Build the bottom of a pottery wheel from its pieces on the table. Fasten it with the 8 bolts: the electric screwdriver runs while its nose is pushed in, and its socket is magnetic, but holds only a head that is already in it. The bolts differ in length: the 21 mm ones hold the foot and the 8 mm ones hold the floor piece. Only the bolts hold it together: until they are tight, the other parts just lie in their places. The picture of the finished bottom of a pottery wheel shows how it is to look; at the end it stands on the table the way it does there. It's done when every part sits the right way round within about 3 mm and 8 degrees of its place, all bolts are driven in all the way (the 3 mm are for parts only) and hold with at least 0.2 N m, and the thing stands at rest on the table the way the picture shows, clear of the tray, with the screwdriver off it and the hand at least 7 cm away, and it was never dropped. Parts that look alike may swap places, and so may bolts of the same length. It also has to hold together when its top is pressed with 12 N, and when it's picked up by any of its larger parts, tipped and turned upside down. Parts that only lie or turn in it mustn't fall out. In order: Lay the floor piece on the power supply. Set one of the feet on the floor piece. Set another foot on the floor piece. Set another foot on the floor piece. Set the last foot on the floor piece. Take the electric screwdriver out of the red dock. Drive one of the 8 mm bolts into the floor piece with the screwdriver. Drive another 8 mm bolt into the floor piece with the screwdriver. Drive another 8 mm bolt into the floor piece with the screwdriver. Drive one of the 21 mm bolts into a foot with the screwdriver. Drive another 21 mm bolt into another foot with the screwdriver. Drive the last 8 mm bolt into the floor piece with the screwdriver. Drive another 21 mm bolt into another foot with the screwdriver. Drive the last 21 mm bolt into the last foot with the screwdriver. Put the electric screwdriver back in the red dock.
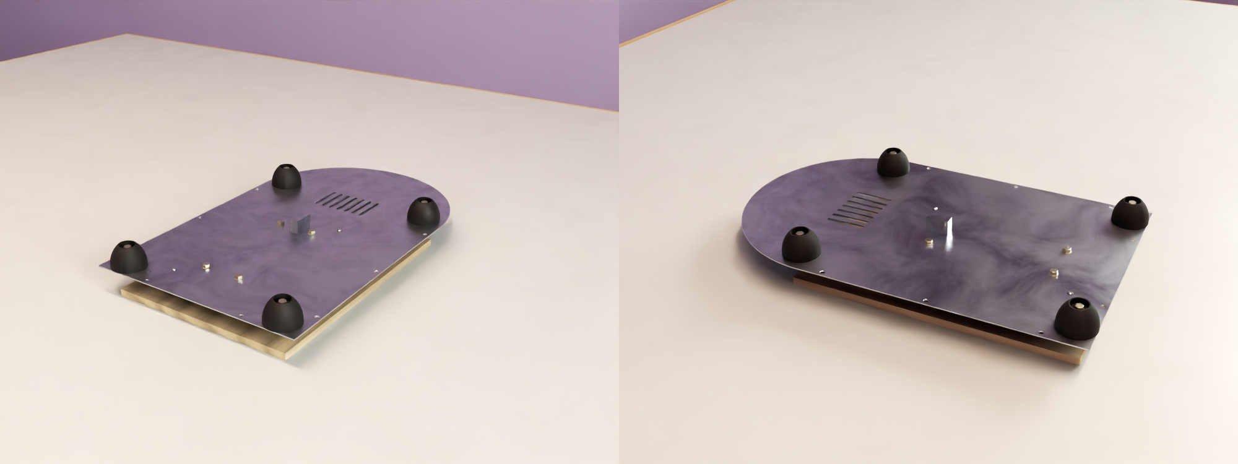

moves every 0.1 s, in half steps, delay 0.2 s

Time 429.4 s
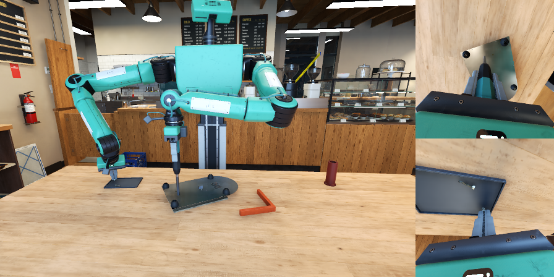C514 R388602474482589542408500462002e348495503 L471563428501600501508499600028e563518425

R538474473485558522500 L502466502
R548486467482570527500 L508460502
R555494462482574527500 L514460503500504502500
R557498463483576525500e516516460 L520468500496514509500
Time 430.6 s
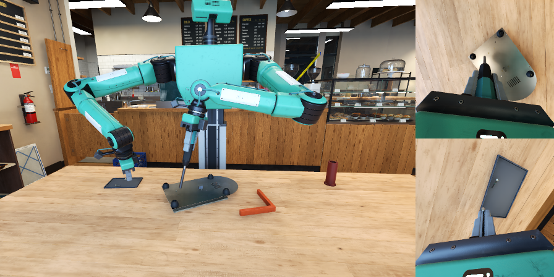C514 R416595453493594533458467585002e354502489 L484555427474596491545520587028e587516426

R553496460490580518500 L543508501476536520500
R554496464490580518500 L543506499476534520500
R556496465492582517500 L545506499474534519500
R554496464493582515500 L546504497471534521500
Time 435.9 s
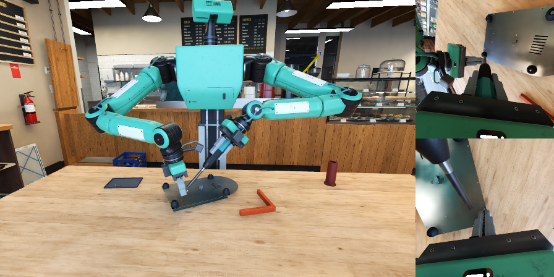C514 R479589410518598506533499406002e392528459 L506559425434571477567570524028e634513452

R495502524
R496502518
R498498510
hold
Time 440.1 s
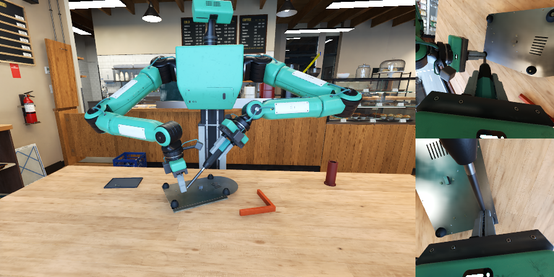C514 R478589415518598505533499406002e389529461 L506559425434571477563570535028e634516453

L498500502550446516500
L498500502550446516500
L498498502550446516500
L499498504549446518500
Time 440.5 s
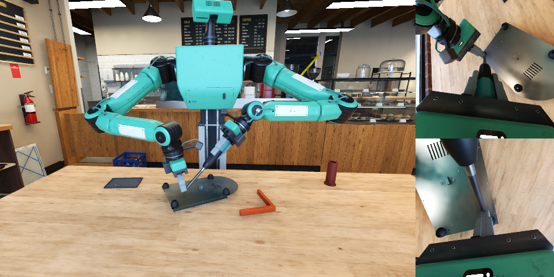C514 R478589415518598506533499406000e389529461 L506559425434571477537558573028e634521456

L499498504549448518500
L500498502548450516500
L498498502527472510500
L498500502500502500500
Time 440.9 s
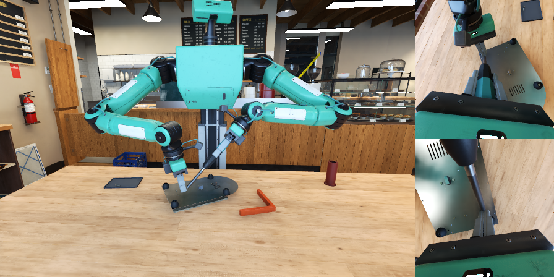C514 R478589415518598506533499406001e389529461 L506559425434571477493525597027e632529461

L498500502489514496500
hold
L499498504498502500500
hold
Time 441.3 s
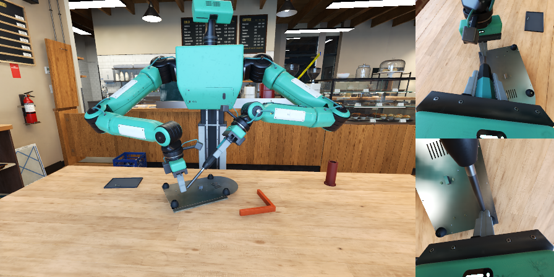C514 R478589415518598506533499406000e389529461 L506560425434571477490522597028e632529461

hold
hold
Le495512505
hold
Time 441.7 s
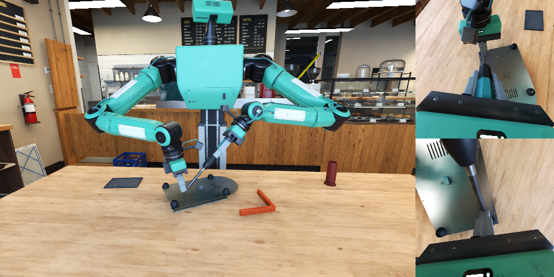C514 R478589415518598506533499406000e389529461 L506560425434571477490522597028e632529461

hold
hold
hold
hold
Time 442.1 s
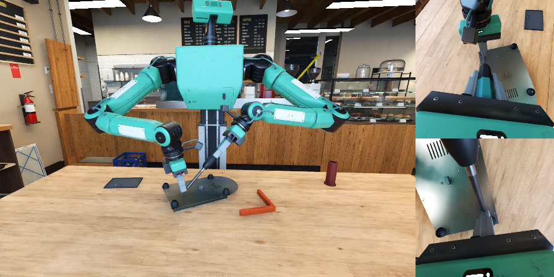C514 R478589415518598506533499406000e389529461 L506559425434572477490522597027e632530462

hold
hold
hold
R502498502500500498514
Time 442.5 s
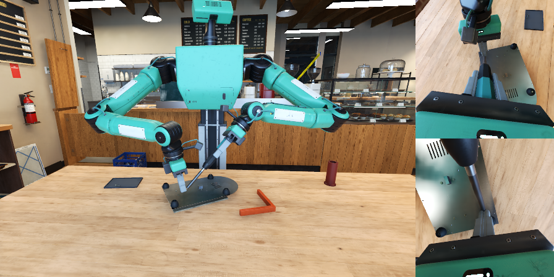C514 R478589415518598506533499406000e389529461 L506560425434572477490522597028e632530462

hold
R500500502
hold
hold
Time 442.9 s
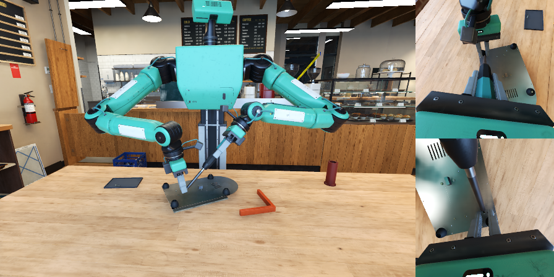C514 R479589416519598506533499406014e389529461 L506560425434572477490522597028e631530462

hold
hold
hold
hold
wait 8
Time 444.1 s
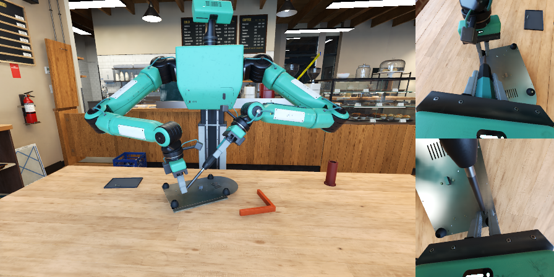C514 R478589415519598506533499406014e389529461 L506560425434572477490522597028e631530462

hold
R496502501 L502494502
R490506500498498500515 L504492503
R481510502498490500500 L507488506
R474508507496476501500 L511486506
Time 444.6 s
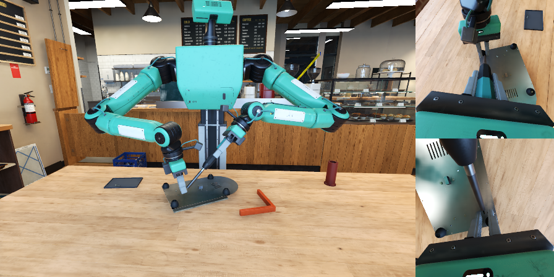C514 R478589415519598506533499406014e389529461 L506559425434572477490522597028e632530462

R462504517490452500500 L515482507
R454500525486432499500 L515476507
R449498530486424499500 L509470504501500494500
R451498531486424499500 L494470499503502486500
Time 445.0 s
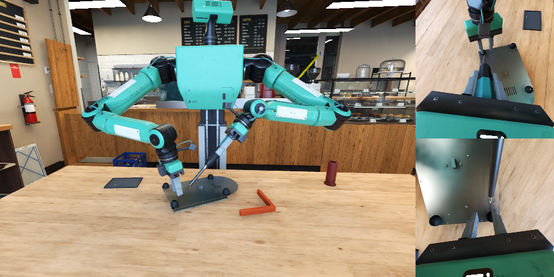C514 R470591418517598505561494421029e383526465 L509556426434572477490522597028e635527463

R451500531486422499500 L469476492506502479500
R451498529488422500500 L450484484507502475500
R451498531488422500500e461466521 L441484480508504473500
R450500533488424500500 L443484480508504473500
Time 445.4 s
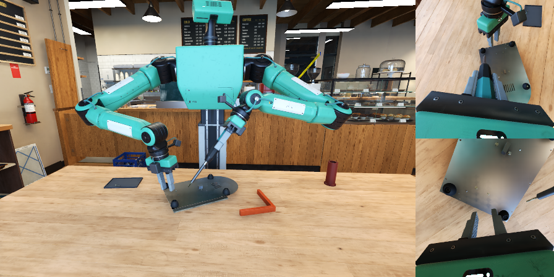C514 R462591423515599504590488459029e376522468 L506552425442579480494520598028e629526456

R451498531490424500500 L447484481508502473500
R451496531490422500500 L447484481508502473500
R451496531490422500500 L445480479508504473500
R451498529490422500500 L445480479508504473500
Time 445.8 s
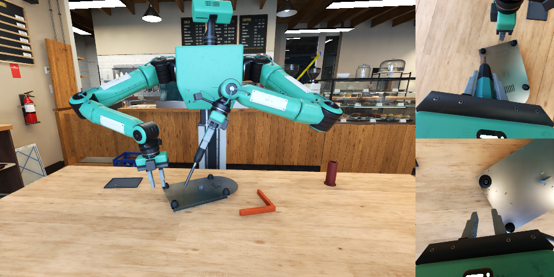C514 R451591429513599504598487514029e368515473 L494550420459590486499515599028e609524439

R451498529492424500500 L445482479508504473500
R451498531492424500500e470466527 L447484479508502473500
R451498531492422500500 L447482479508502471500
R453496529491422502500 L449488479508504471500
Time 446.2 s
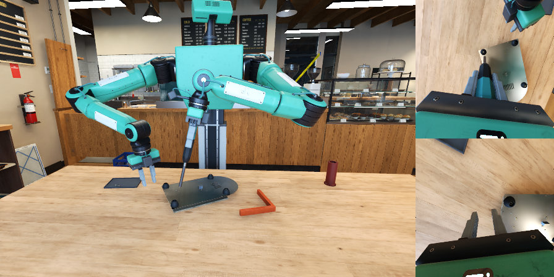C514 R441591435510599504576490564029e361509480 L483547415478597493505508600028e587518427

R453498529491422502500 L455500483507504475500
R453498529492422500500 L466514489506502483500e435466489
R451500529494422501500 L481520494502502490500e465472493
R453498529493422503500 L493518496500500498500e487482495
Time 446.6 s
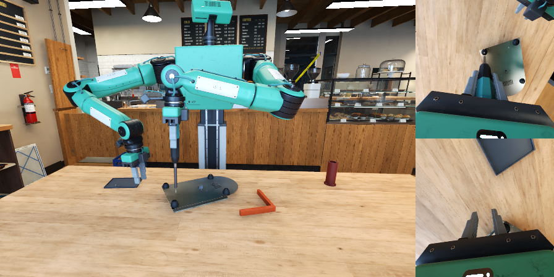C514 R430591441507600502529496596029e355503487 L472546411498600500508500600028e566510421

R453498529495422503500 L498518502
R453498529495422503500 L502512500
R451496529495424503500 L502508502
R451496531495422503500
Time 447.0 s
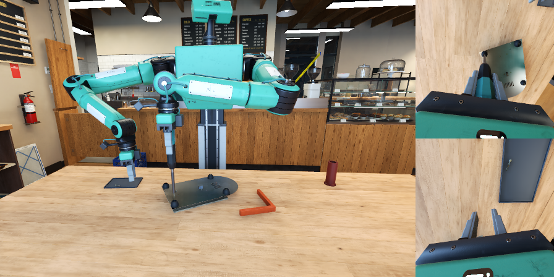C514 R419591447505600501467500594029e349496497 L470551410500600501508499600028e561507420

R451496529496422501500 L502498502
R451498529497422504500
R453498531497422504500
R455498530497424504500e489474534
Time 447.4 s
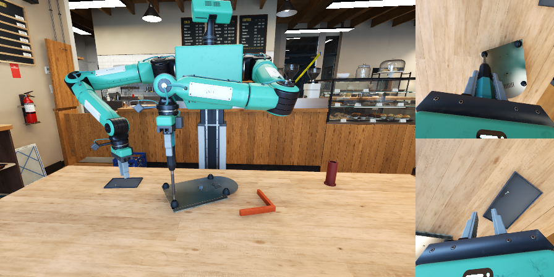C514 R408591453502600500422502563029e346491507 L470552410501600501508499600028e561507421

R460498527499434504500
R467498520499444504500
R478496516500462502500
R487498512500478500500
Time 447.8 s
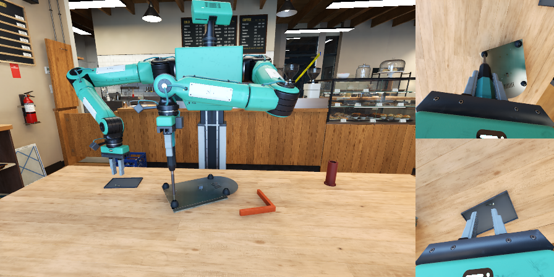C514 R400591458500600500403500523029e344487512 L470552410500600501508499600028e562508420

R495498505500490500500
hold
R502498502
hold
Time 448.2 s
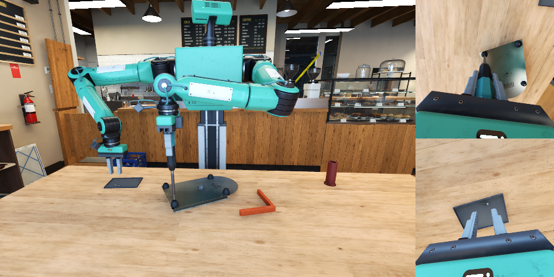C514 R397591459500600499400500509029e343486516 L470552410500600501508499600028e562508420

hold
hold
hold
hold
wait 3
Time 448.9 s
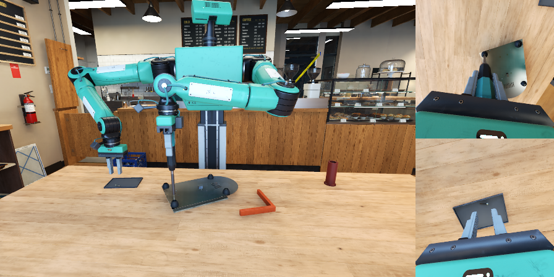C514 R397591459500600499400500509029e343486516 L470552410500600501508499600028e561508420

hold
hold
hold
hold
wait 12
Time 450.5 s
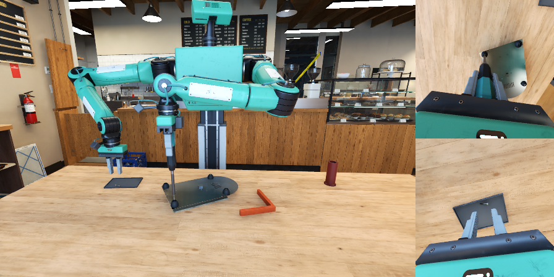C514 R397591459500600499400500509029e343486516 L470552410501600501508499600028e561508420

hold
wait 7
L502500502
L502504502
L502506502
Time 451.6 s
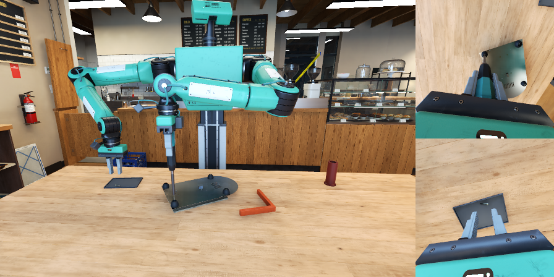C514 R397591459500600499400500509029e343486516 L470552410500600501508499600028e561508420

L504504503
L504504503
L504504501
L504506501
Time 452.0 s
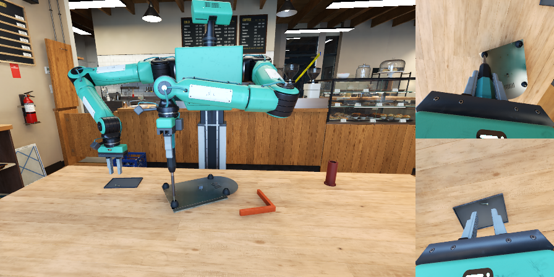C514 R397591459500600499400500509029e343486516 L470554410501600501508499600028e562509421

L502506500
L502506502
L501504504
L501500504500500500500
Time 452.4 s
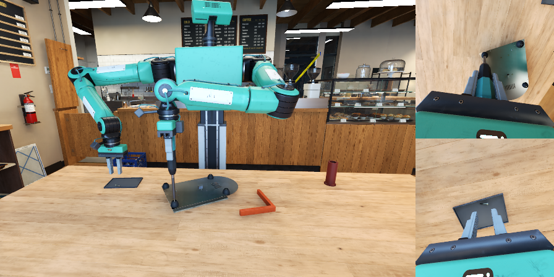C514 R397591459500600499400500509029e343486516 L470556410501600501508499600028e562510421

L502498502
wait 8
L502496500
L502496498
L502498498
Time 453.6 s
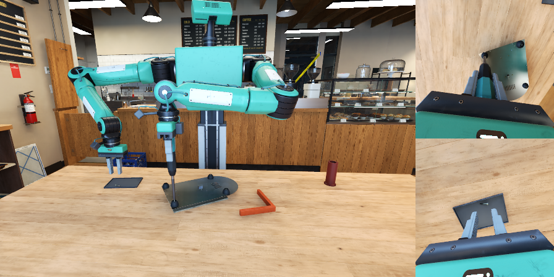C514 R397591459500600499400500509029e343486516 L470556410501600501508499600028e562510421

L504502501500500500500
L504504503
L504504503
L504502503
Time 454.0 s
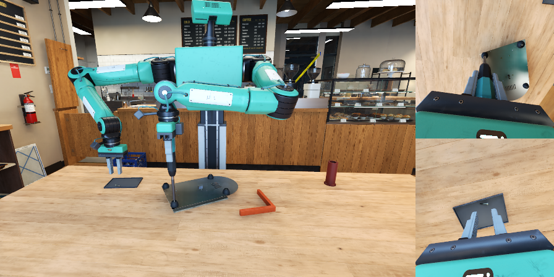C514 R397591459500600499400500509029e343486516 L470557410501600501508499600028e562511421

L502496502
hold
hold
hold
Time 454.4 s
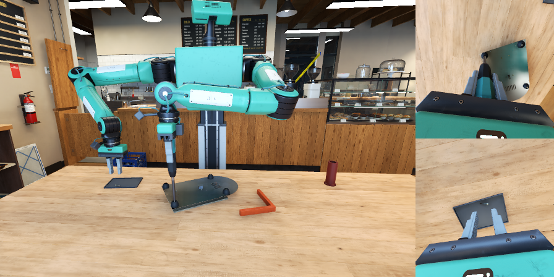C514 R397591459500600499400500509029e343486516 L470557410501600501508499600028e562511421

L504496503
hold
hold
hold
hold
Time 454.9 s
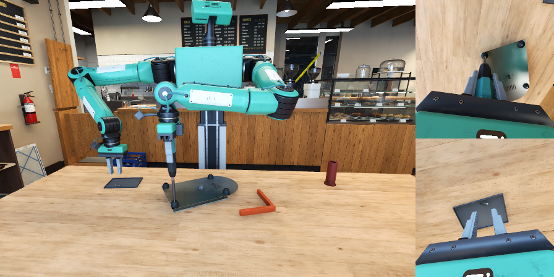C514 R397591459500600499400500509029e343486516 L470557410501600501508499600028e562511421

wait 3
L500498500
hold
L500498500
L502498500
L504498503
hold
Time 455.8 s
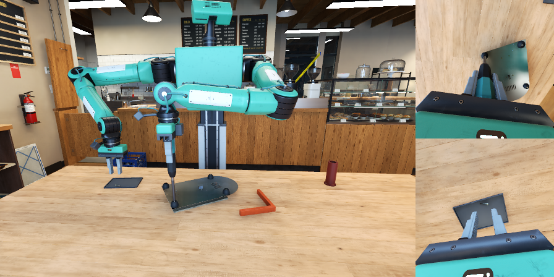C514 R397591459500600499400500509029e343486516 L470558409501600501508499600028e561511421

L504498503
hold
hold
hold
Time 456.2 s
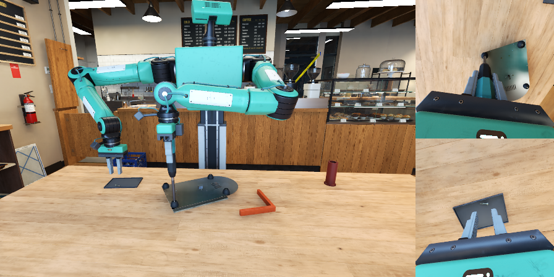C514 R397591459500600499400500509029e343486516 L470558410501600501508499600028e562511421

Le493520507
hold
hold
hold
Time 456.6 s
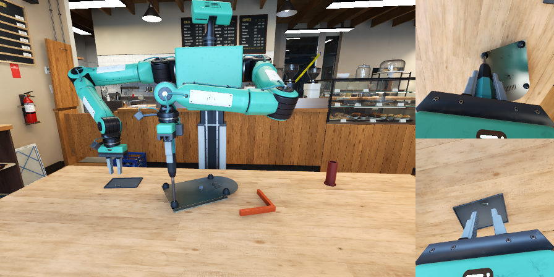C514 R397591459500600499400500509029e343486516 L470558409501600501508499600028e561512422

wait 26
L504500503
L504504503
L504508503
L502510500
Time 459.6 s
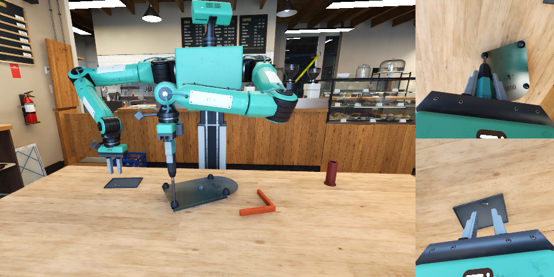C514 R397591459500600499400500509029e343486517 L470558410501600501508499600028e561513422

L502508500
hold
hold
L504506503
